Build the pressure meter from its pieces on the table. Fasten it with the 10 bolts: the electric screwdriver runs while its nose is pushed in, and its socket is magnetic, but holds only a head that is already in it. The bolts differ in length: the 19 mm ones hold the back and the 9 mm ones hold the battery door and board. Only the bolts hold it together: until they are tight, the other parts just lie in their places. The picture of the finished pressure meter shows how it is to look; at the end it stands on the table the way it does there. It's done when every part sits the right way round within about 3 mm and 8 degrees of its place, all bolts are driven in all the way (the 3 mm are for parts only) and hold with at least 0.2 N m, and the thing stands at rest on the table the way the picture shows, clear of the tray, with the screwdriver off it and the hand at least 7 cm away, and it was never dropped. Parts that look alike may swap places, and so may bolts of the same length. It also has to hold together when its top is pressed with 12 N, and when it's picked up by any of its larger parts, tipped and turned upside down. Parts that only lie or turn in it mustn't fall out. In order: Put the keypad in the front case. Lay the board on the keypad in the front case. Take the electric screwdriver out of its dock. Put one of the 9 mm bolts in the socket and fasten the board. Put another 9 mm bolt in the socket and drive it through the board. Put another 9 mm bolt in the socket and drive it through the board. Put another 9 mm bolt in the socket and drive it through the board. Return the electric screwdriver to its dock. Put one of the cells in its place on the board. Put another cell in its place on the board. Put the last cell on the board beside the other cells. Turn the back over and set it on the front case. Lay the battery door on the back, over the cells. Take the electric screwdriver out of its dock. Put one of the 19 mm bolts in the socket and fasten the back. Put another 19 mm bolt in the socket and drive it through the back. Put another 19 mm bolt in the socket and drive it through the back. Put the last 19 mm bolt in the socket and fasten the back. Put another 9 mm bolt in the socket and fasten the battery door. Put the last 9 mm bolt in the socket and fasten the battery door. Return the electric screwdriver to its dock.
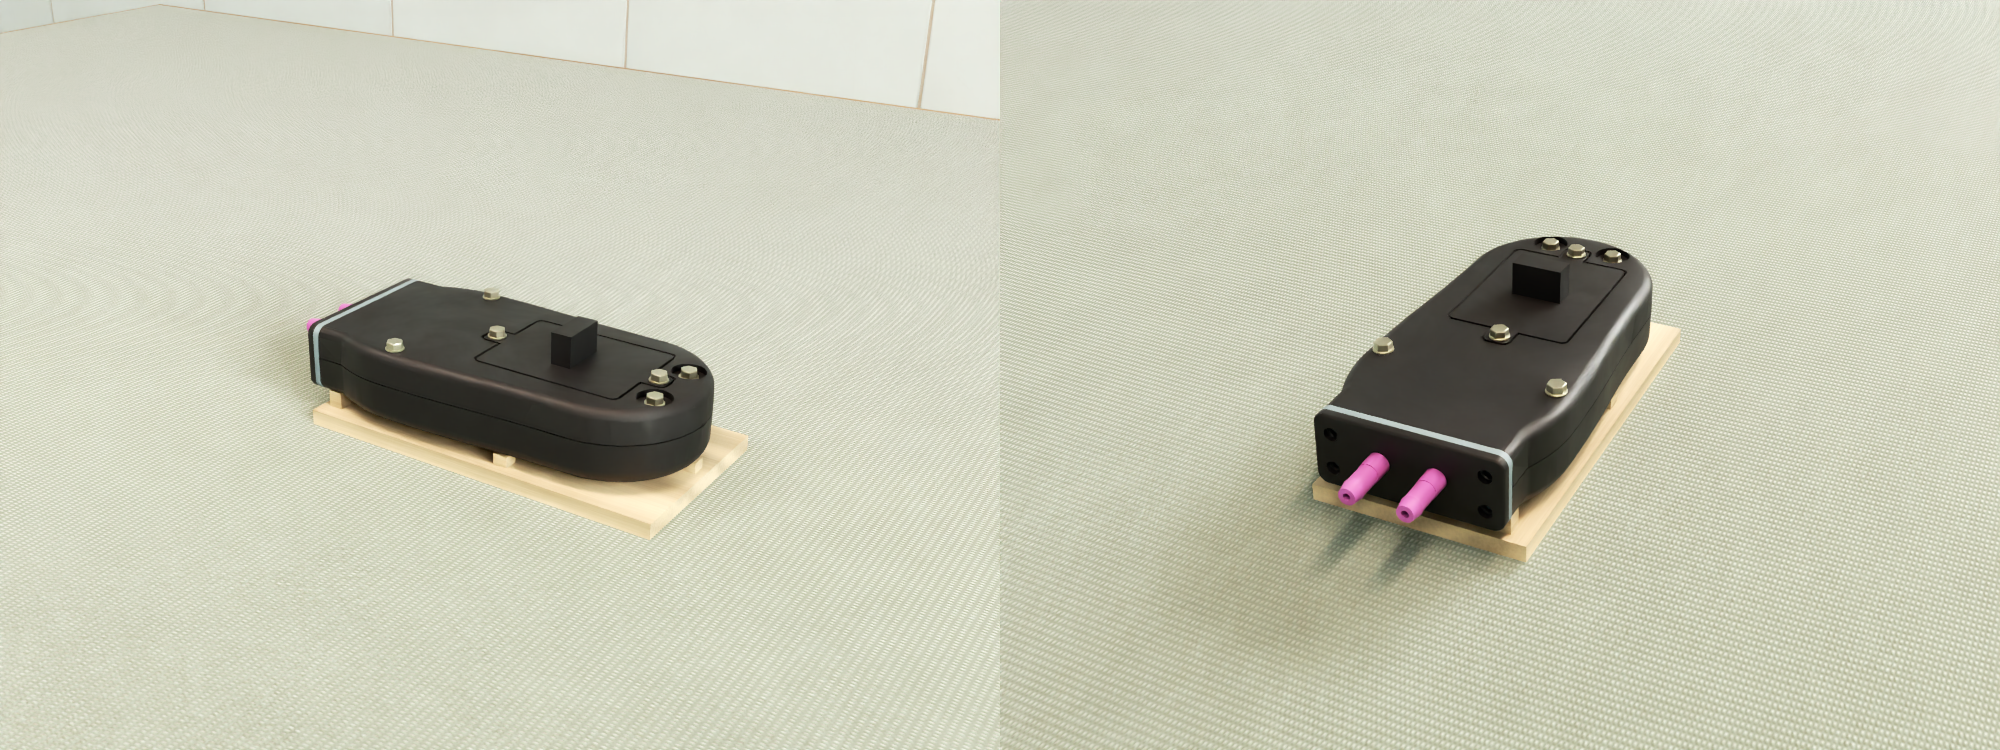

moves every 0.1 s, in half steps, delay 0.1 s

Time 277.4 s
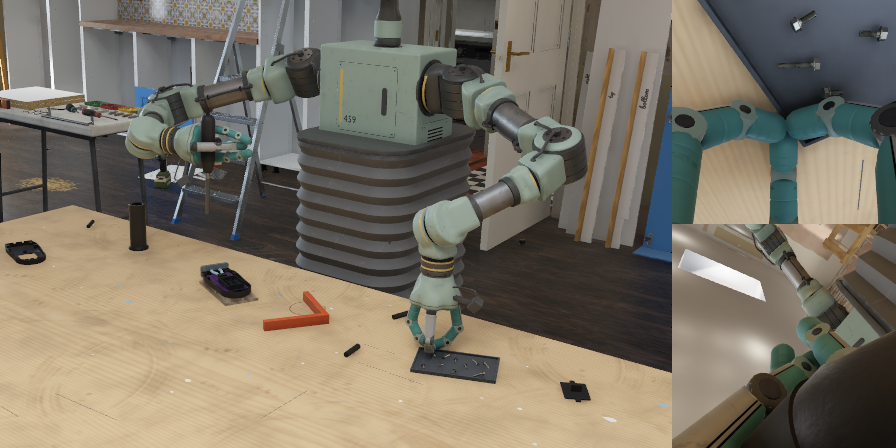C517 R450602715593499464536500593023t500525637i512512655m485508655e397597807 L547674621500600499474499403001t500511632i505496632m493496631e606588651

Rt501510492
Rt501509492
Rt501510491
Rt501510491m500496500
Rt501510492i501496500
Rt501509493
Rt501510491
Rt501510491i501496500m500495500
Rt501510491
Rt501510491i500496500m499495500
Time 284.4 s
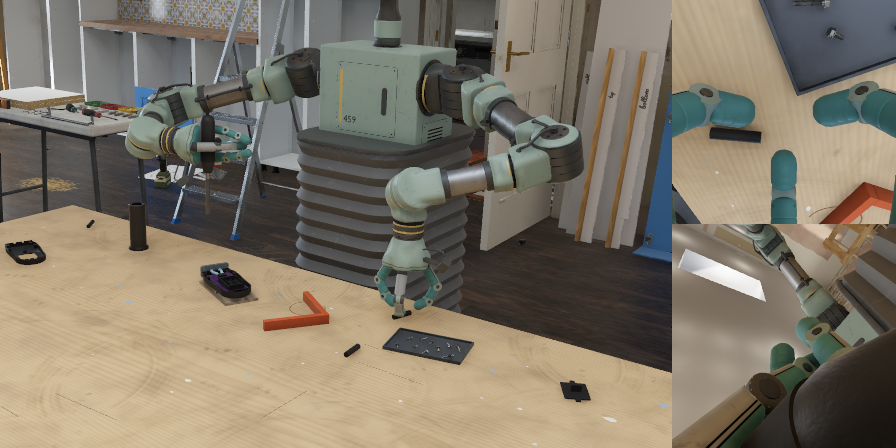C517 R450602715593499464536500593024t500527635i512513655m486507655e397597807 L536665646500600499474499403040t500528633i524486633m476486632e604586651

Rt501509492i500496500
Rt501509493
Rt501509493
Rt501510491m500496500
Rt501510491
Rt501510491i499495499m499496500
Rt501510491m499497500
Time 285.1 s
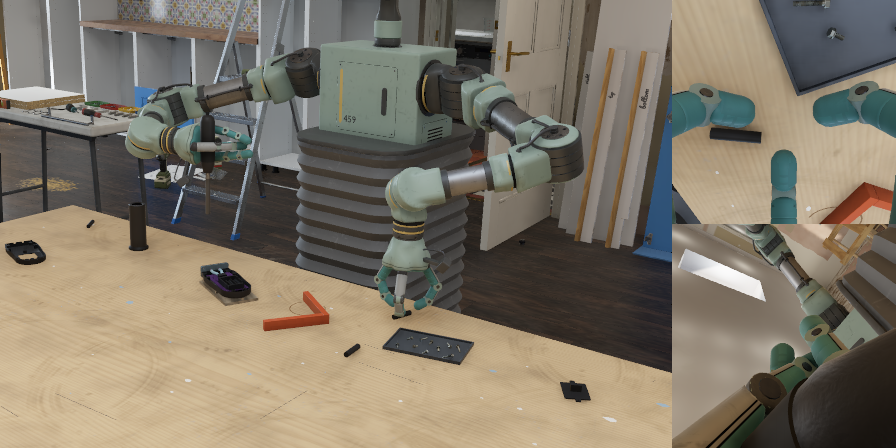C517 R450602715593499464536500593025t500527635i513513655m484508656e397597807 L536665646500600499474499403040t500528633i524486633m476486632e604586651

Rt501509492
Rt501509492
Rt501509493i500496499
Rt501509493
Rt501509492
Rt501510491
Rt501510491m501495499
Rt501509492
Rt501509492
Rt501509493
Rt501509493i501496501
Rt501510492
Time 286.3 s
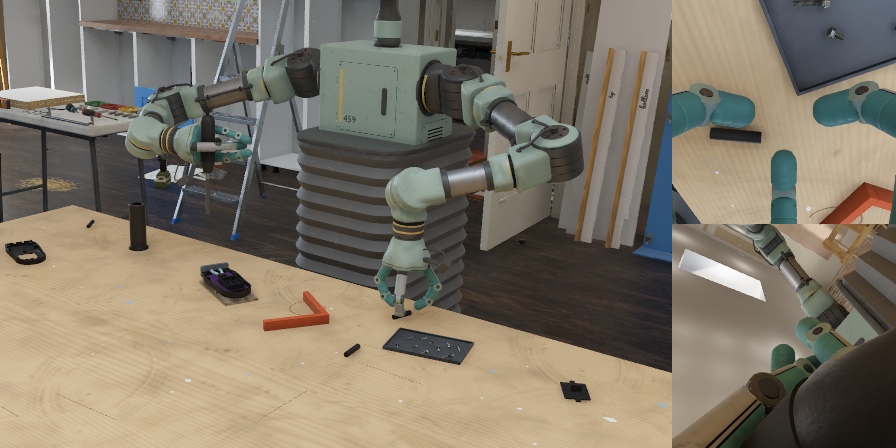C517 R450602715593499464536500593023t500525637i512512655m485508655e397597807 L536665646500600499474499403040t500528633i524486633m476486632e604586651

Rt501510491
Rt501511490i501496500
Rt501511490i499495499
Rt501510491i498494499
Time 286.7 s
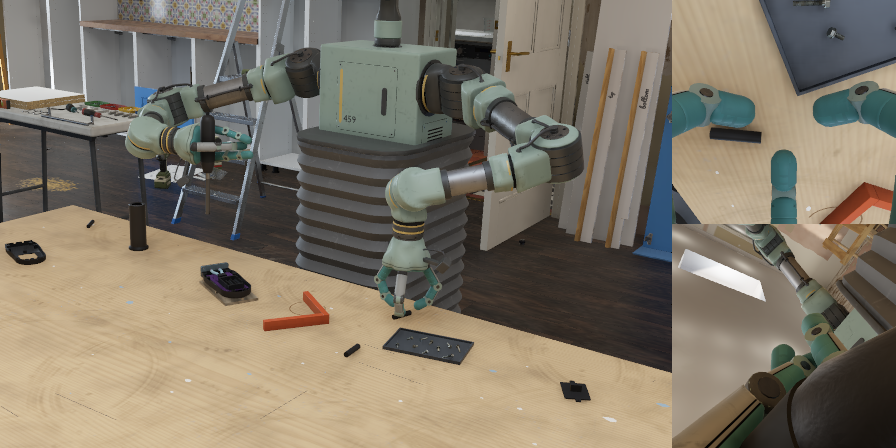C517 R450602715593499464536500593027t500526635i516514656m485508655e397597807 L536665646500600499474499403040t500528633i524486633m476486632e604586651

Rt501510492i499495499
Rt501509493i498495499
Rt501510492
Rt501510491i498495499m500495500
Rt501510491i498495499
Rt501510491
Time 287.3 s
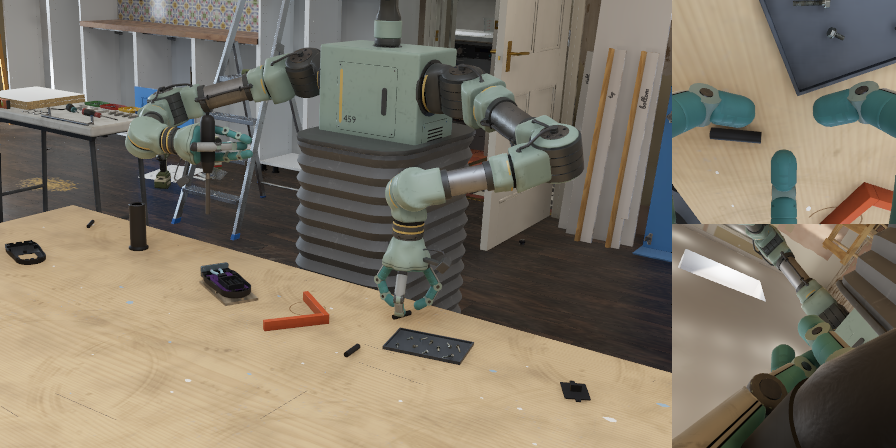C517 R450602715593499464536500593026t500526636i513512655m482510656e397597807 L536665646500600499474499403040t500528633i524486633m476486632e604586651

Rt501510492m504493498
Rt501509492m505492498
Rt501510491
Rt501510491m500495499
Rt501509492m499495499
Rt501509493
Rt501509493m500495499
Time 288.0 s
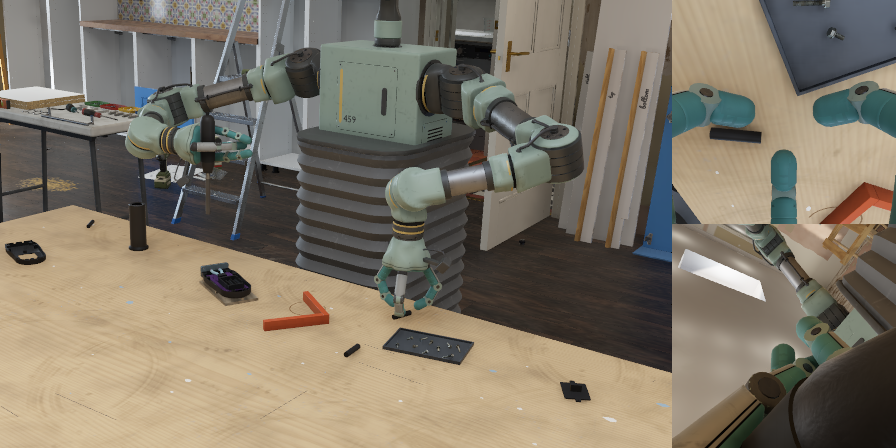C517 R450602715593499464536500593024t500526636i512512655m485508655e397597807 L536665646500600499474499403040t500528633i524486633m476486632e604586651

Rt501510492
Rt501510491i500496499
Rt501511490m501495499
Rt501510491i500497500
Rt501510491i499496499
Rt501510492i499496500
Rt501509492i500497500
Rt501509492i501498500
Rt501510492i501497500
Rt501508493
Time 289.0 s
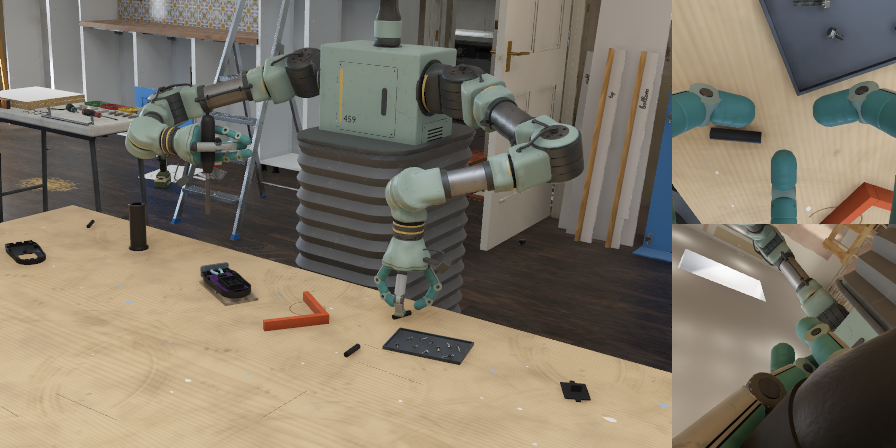C517 R450602715593499464536500593022t500525637i512512655m486507655e397597807 L536665646500600499474499403040t500528633i524486633m476486632e604586651

Rt501510491
Rt501510491
Rt501509492
Rt501509492m500495500
Rt501509493
Rt501509493m499496500
Rt501509492
Rt501510491m500496500
Rt501510491
Rt501510491m500496500
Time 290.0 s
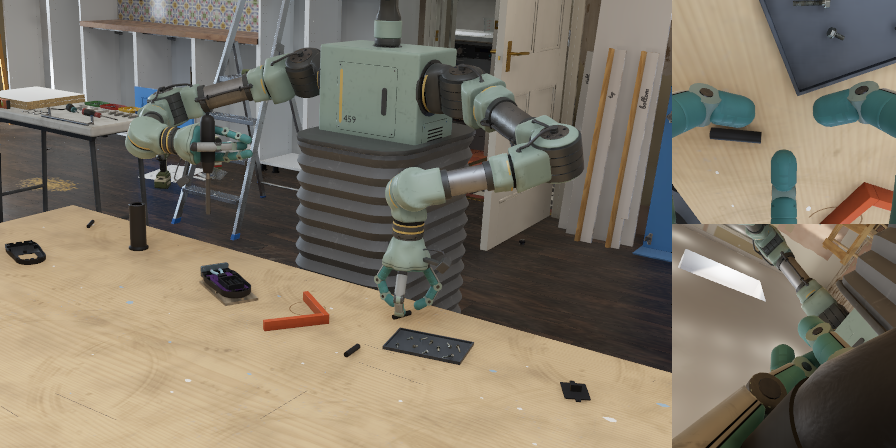C517 R450602715593499464536500593028t500527635i513513655m481510657e397597807 L536665646500600499474499403040t500528633i524486633m476486632e604586651

Rt501510492m502494499
Rt501509492m504493498
Rt501510492i500495500m506492497
R504496501t501510491m507491497 L500496502
R518496497496500499500t501510491m507491497 L500480502
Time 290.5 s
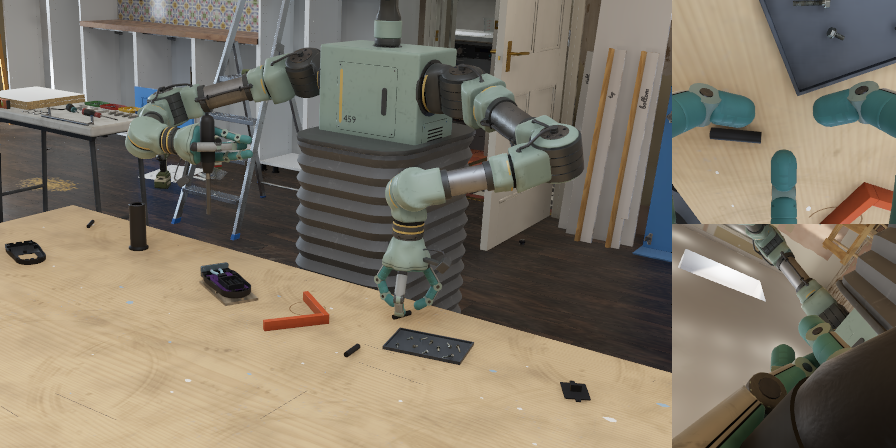C517 R450602715593499464536500593024t500525637i514513656m486508656e397597807 L536665646500600499474499403040t500528633i524486633m476486632e604586651

R537496489491500496500t501510491i498495499m500495499 L502462500t500503500i502499500m497498500
R561496480482498491500t501509492m498496499 L511440486t500505501i504498501m495497501
R584496471475498489500t501509492i498495499m497496499 L526426468t500502500i502499500m497499500
R605496463470498483500t501510492m497496498 L543416447t500504504i508495509m492496509
